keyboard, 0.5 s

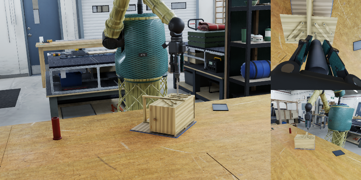R 214 299 1769, 0 100 0, 70 0 71, 31. Base. Camera 626, -1 22 97, 100 5 0

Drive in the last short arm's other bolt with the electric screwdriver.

> d54 w4 x8
